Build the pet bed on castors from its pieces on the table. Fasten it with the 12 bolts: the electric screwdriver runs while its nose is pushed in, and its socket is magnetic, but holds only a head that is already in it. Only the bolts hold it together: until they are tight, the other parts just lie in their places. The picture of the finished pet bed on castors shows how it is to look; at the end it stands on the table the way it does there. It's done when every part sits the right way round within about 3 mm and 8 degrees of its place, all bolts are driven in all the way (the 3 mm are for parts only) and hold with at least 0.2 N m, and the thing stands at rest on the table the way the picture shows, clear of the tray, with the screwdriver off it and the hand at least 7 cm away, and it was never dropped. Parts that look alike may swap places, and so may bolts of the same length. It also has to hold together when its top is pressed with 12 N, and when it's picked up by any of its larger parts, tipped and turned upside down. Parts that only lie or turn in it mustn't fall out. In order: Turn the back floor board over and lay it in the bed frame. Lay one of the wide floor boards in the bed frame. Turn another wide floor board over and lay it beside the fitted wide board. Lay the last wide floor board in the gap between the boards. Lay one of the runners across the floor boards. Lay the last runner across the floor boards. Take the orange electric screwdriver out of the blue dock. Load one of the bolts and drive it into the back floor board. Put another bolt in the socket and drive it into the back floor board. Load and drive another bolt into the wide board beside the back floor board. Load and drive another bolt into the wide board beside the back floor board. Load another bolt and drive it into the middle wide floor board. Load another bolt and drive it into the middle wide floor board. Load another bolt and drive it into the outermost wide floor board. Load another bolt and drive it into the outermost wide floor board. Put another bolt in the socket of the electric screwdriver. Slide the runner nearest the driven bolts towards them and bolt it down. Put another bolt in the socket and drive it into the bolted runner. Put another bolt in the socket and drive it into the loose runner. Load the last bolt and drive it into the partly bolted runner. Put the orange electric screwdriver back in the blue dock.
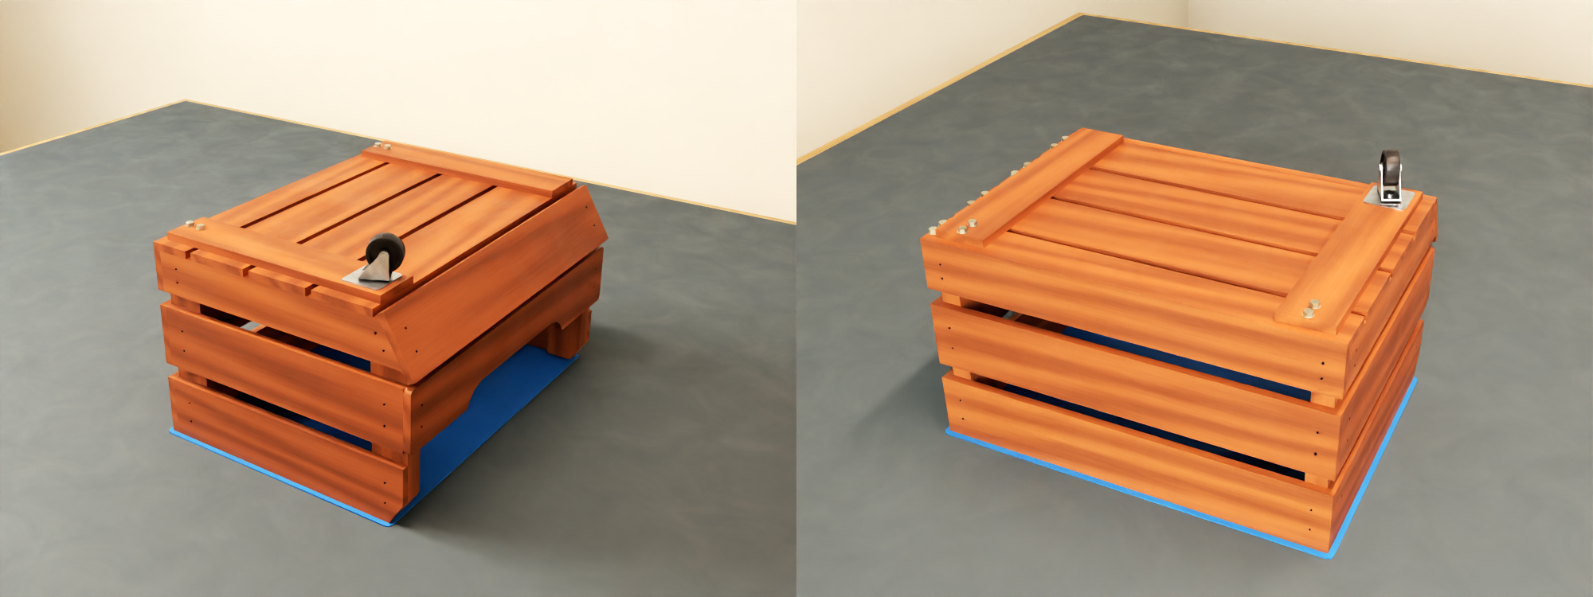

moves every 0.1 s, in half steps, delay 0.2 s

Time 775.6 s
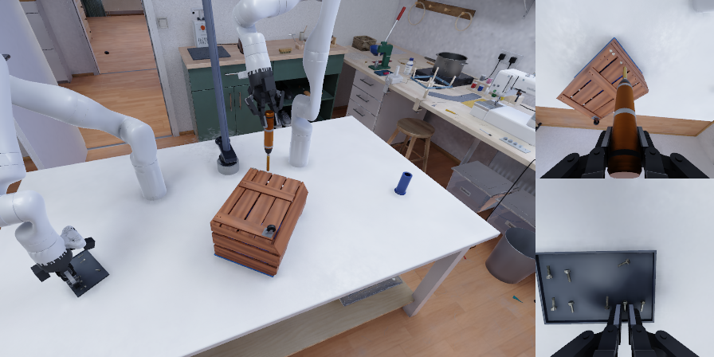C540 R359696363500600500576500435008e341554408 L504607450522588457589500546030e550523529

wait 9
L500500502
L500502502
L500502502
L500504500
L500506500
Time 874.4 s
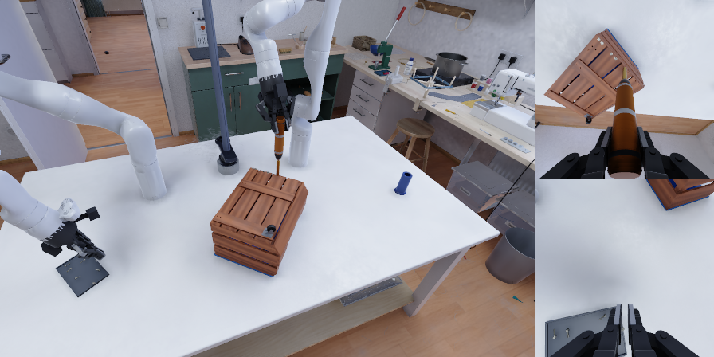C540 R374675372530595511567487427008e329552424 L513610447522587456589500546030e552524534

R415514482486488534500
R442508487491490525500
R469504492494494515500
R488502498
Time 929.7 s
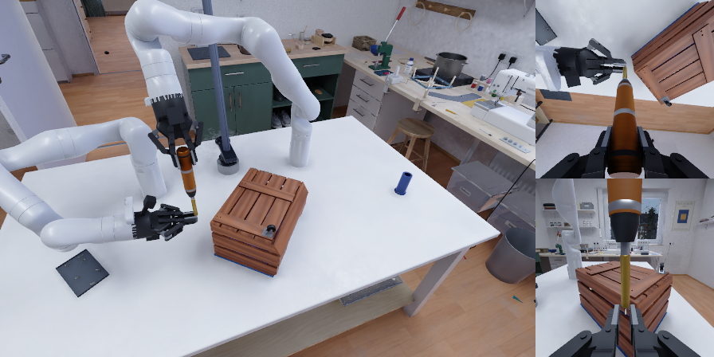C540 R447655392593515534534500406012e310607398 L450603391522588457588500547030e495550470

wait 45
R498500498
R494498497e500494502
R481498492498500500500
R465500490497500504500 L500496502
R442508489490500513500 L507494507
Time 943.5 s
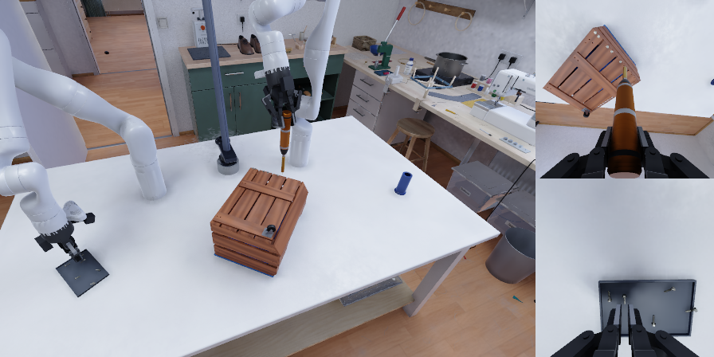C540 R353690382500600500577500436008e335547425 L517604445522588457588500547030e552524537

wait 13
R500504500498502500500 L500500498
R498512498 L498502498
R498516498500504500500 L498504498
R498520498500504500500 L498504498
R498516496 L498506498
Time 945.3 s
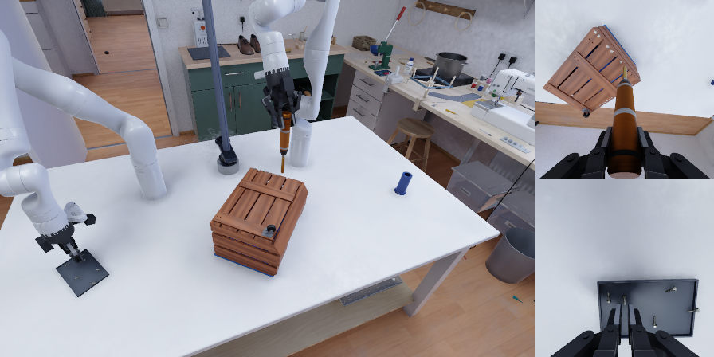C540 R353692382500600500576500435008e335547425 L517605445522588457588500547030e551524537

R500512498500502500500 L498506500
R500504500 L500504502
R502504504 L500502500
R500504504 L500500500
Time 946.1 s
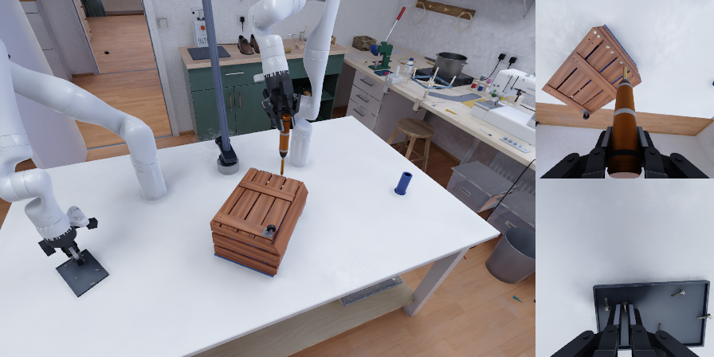C540 R353696382500600500574500433008e335549421 L517607445522588457588501547030e551524536

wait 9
L498500500
hold
L500502500
L502504500
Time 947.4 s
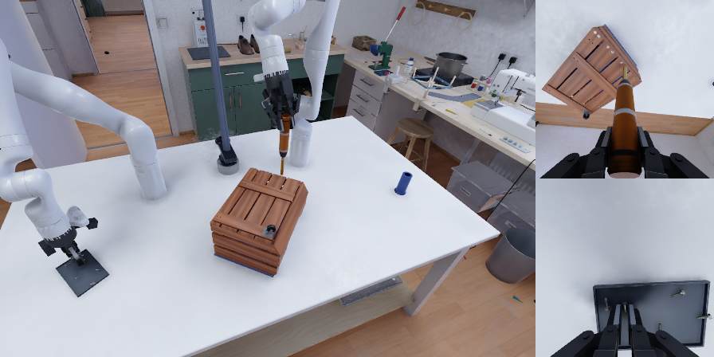C540 R353696382500600500574500433008e335549421 L517607445522588457588500547030e551524536

L502504500
L500504500
L500504500
L502506500
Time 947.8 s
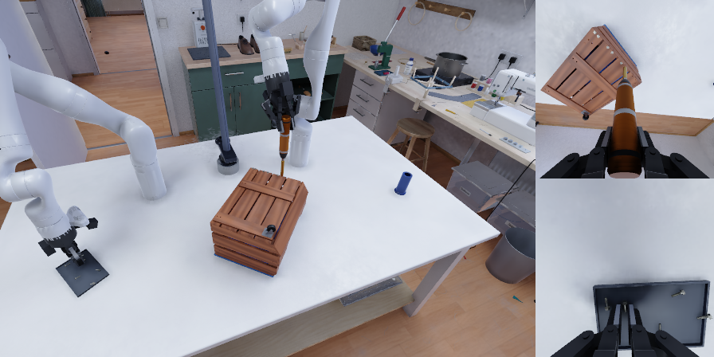C540 R353696382500600500574500433008e335549421 L517608444522588457588501547030e551524536

L502510502
L502512502
L500512502
L502512502
hold
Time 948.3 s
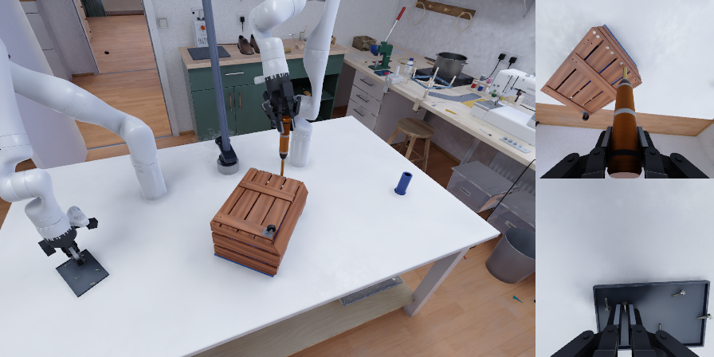C540 R353696382500600500574500433008e335549421 L517609445522588457588501547030e551524536

hold
hold
hold
hold
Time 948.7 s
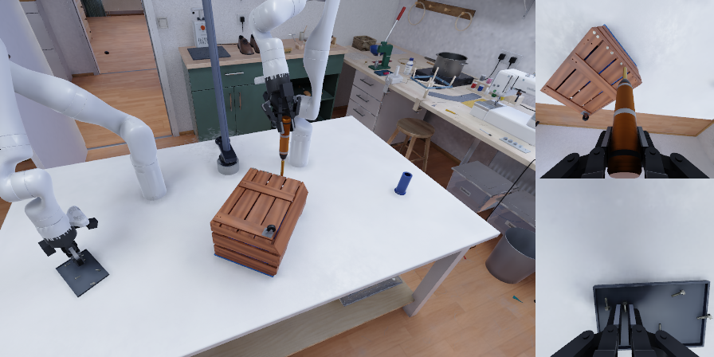C540 R353696382500600500574500433008e335549421 L517609445522588457588501547030e551524537

hold
hold
hold
hold
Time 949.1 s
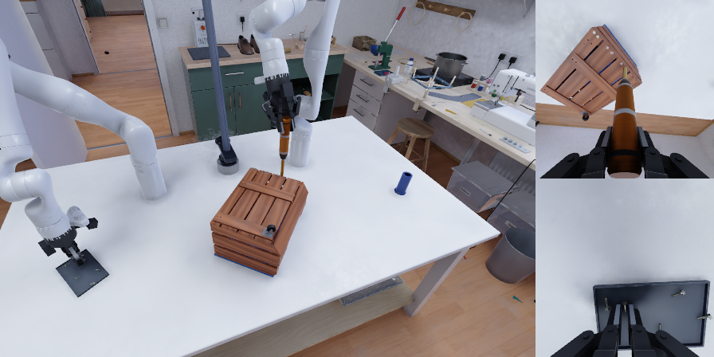C540 R353696382500600500574500433008e335549421 L517609445522588457588501547030e551524537

hold
hold
hold
hold
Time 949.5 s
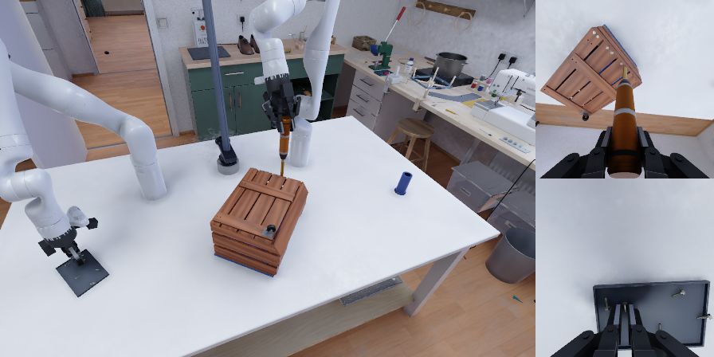C540 R353696382500600500574500433008e335549421 L517609445522588457588501547030e551524537

hold
hold
hold
hold
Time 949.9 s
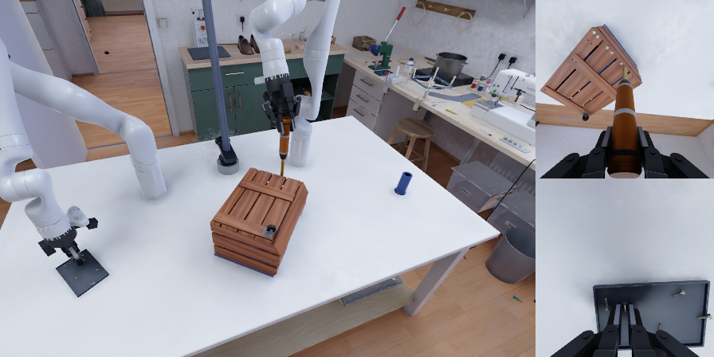C540 R353696382500600500574500433008e335549421 L517609445522588457588501547030e551524537

hold
hold
hold
hold
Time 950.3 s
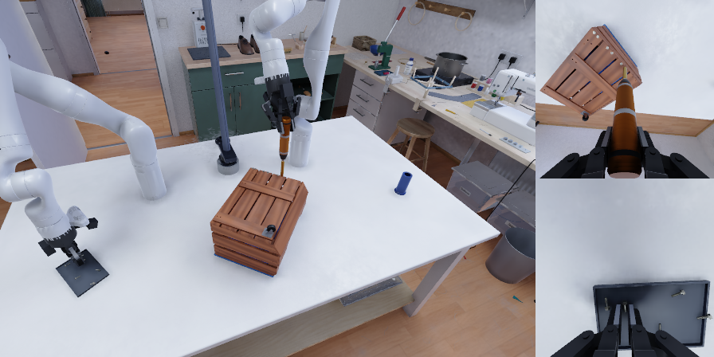C540 R353696382500600500574500433008e335549421 L517609445522588457588501547030e551524537

R502502502500500500492
hold
hold
hold
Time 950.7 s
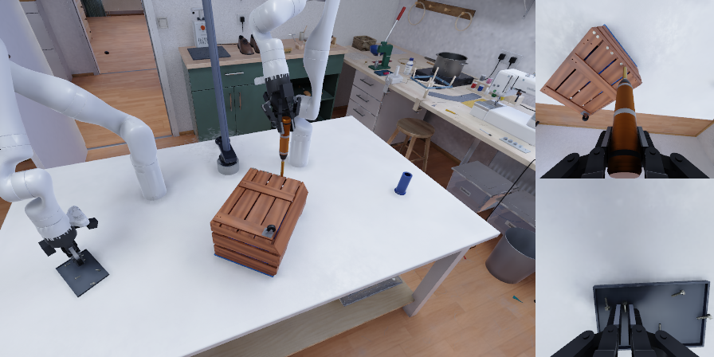C540 R353696382500600500574500433003e335549421 L517609445522588457588501547030e551524537

hold
hold
hold
hold
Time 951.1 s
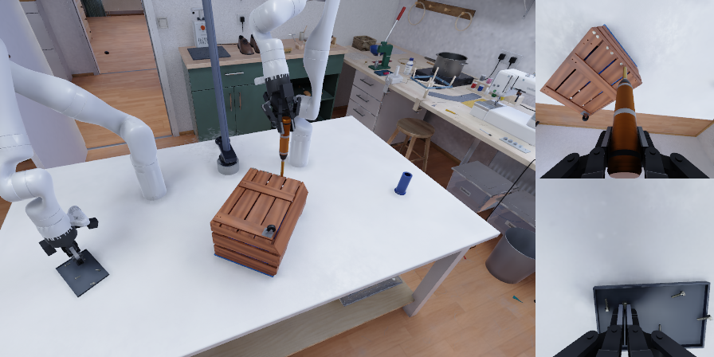C540 R353696382500600500574500433002e335549421 L517609445522588457588501547030e551524537

hold
hold
hold
hold
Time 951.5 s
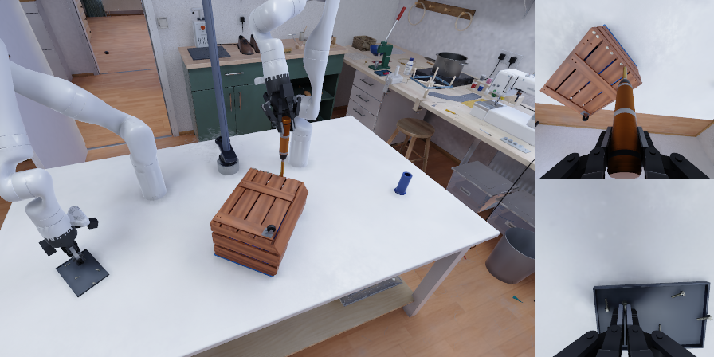C540 R353696382500600500574500433002e335549421 L517609445522588457588501547030e551524537

hold
hold
R500502498500500500506
hold
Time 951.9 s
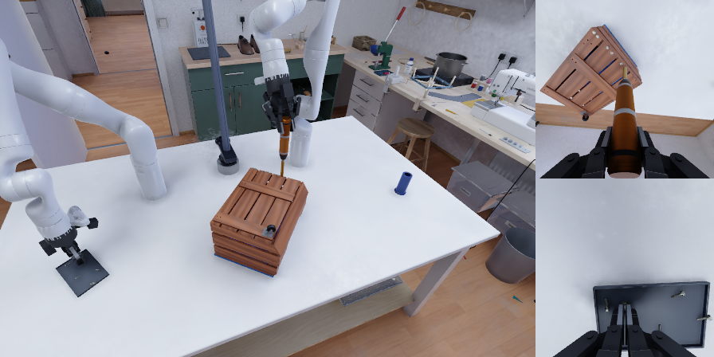C540 R353696382500600500574500433002e335549421 L517609445522588457588501547030e551524537

hold
hold
hold
hold
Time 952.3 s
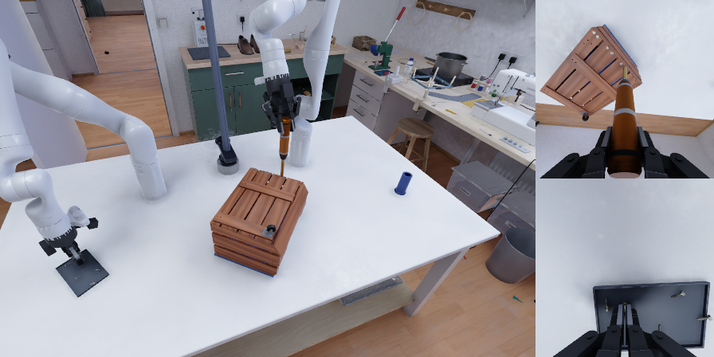C540 R353696382500600500574500433002e335549421 L517609445522588457588501547030e551524537

hold
hold
hold
hold
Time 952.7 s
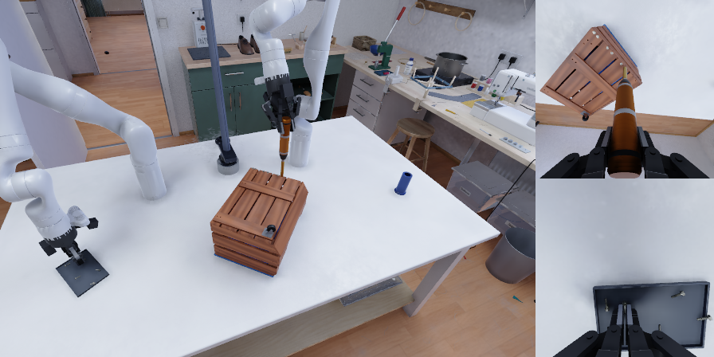C540 R353696382500600500574500433002e335549421 L517609445522588457588501547030e551524537

hold
hold
hold
hold
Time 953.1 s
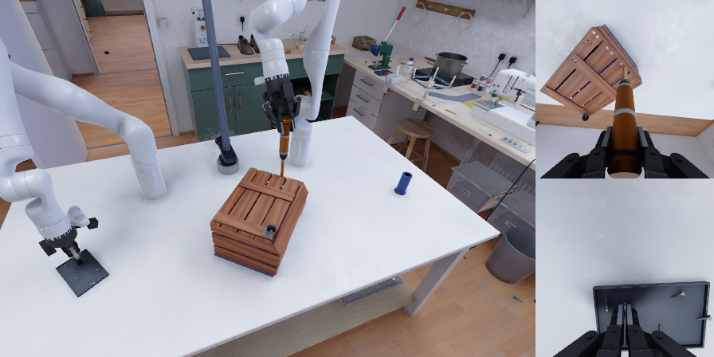C540 R353696382500600500574500433002e335549421 L517609445522588457588501547030e551524537

hold
hold
hold
hold
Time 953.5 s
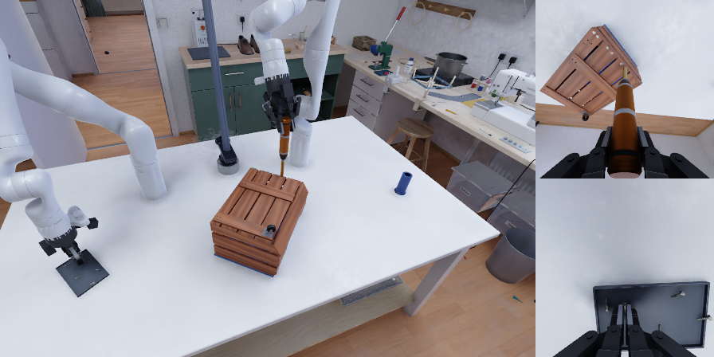C540 R353696382500600500574500433002e335549421 L517609445522588457588501547030e551524537

hold
hold
hold
hold
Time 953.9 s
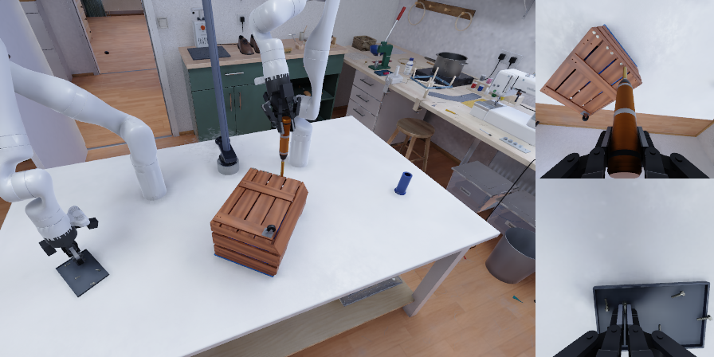C540 R353696382500600500574500433002e335549421 L517609445522588457588501547030e551524537

hold
hold
hold
hold
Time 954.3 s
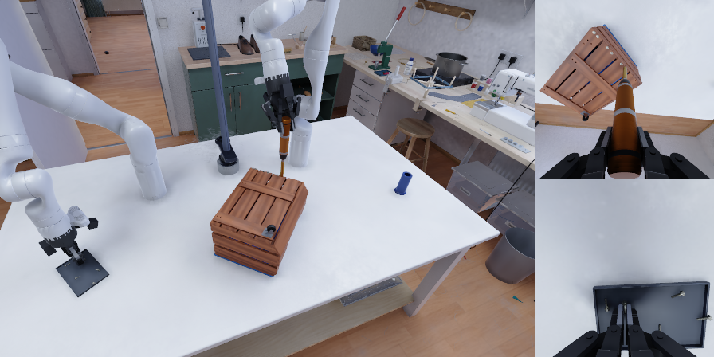C540 R353696382500600500574500433002e335549421 L517609445522588457588501547030e551524537

hold
hold
hold
hold
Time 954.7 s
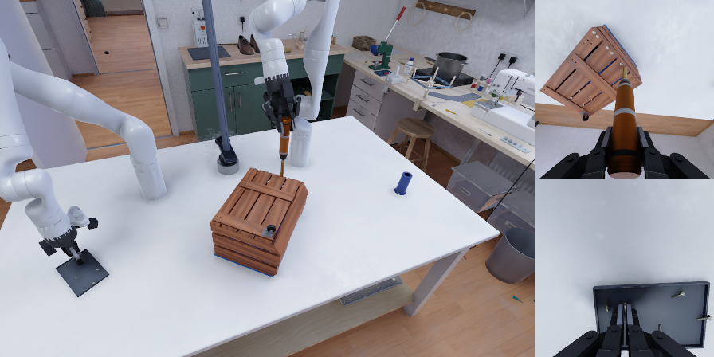C540 R353696382500600500574500433002e335549421 L517609445522588457588501547030e551524537

hold
hold
hold
hold
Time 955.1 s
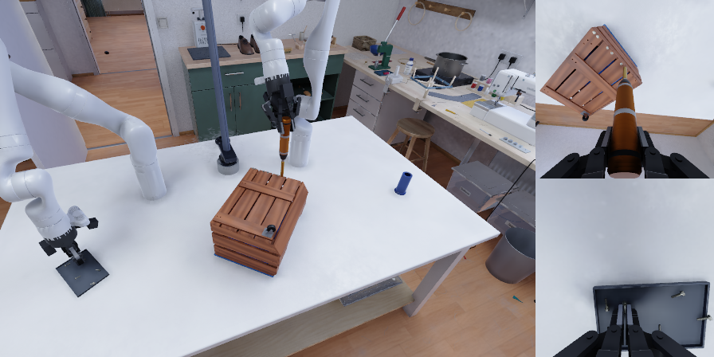C540 R353696382500600500574500433002e335549421 L517609445522588457588501547030e551524537

hold
hold
hold
hold
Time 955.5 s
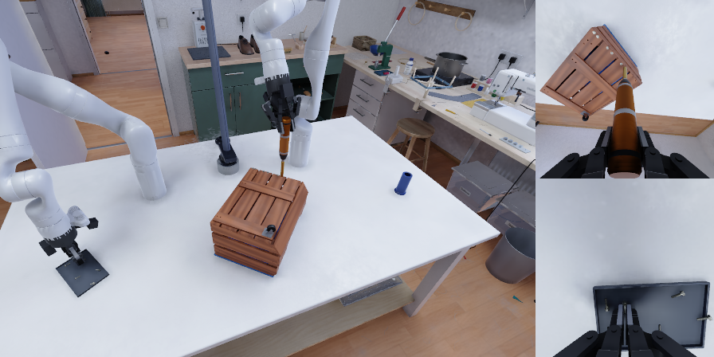C540 R353696382500600500574500433002e335549421 L517609445522588457588501547030e551524537

hold
hold
hold
hold
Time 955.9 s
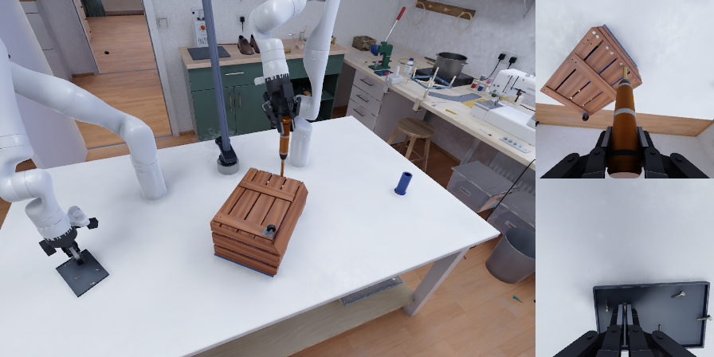C540 R353696382500600500574500433002e335549421 L517609445522588457588501547030e551524537

hold
hold
hold
hold
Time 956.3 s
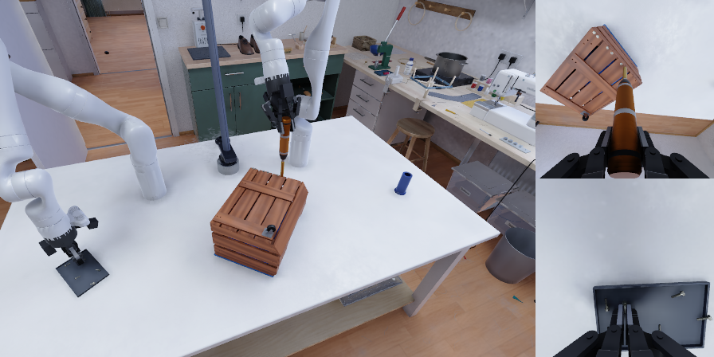C540 R353696382500600500574500433002e335549421 L517609445522588457588501547030e551524537

hold
hold
hold
hold
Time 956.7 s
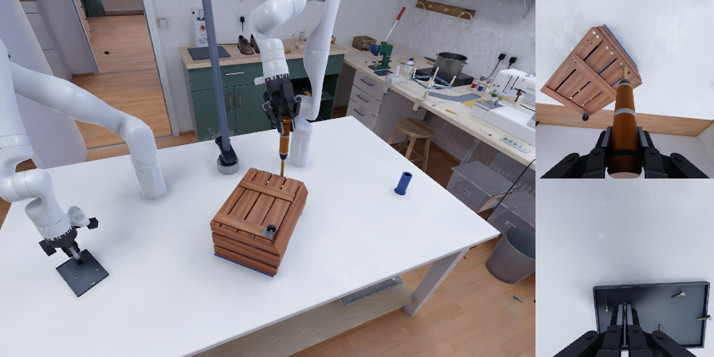C540 R353696382500600500574500433002e335549421 L517609445522588457588501547030e551524537

hold
hold
hold
hold
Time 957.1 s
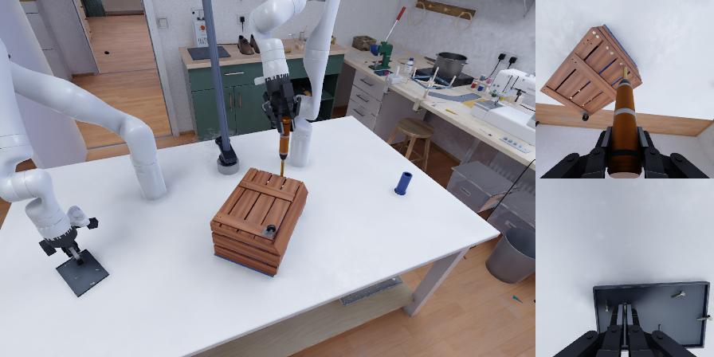C540 R353696382500600500574500433002e335549421 L517609445522588457588501547030e551524537

hold
hold
hold
hold
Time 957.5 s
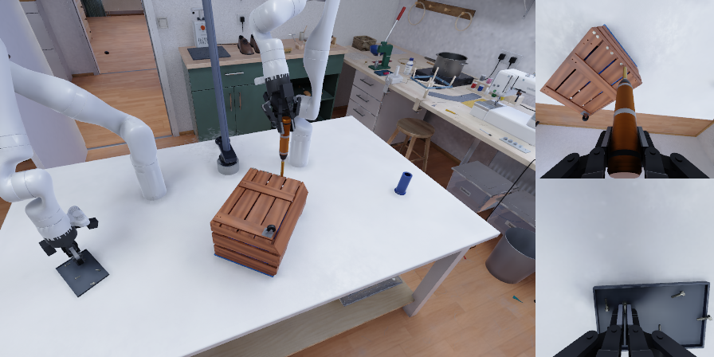C540 R353696382500600500574500433002e335549421 L517609445522588457588501547030e551524537

hold
R498500498
R500496498 L500508502
R502486498500500498500 L500510502
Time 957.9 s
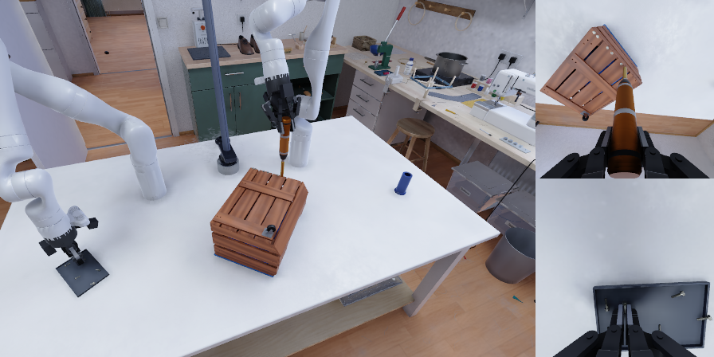C540 R353696382500600500574500433002e335549421 L517609445522588457588501547030e551524537

R510476499501502496500
R530468498504506487500
R554466497509508477500 L502510502
R574466493514510468500
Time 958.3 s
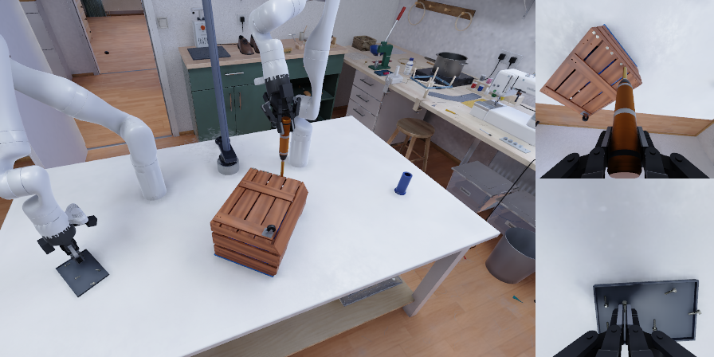C540 R356691382504600501573497432002e334548425 L517610445522587457588501547030e551524536

R591468489517512462500 L500510502
R603466487519514459500
R607462489521514457500 L500510500
R608462493523514457500
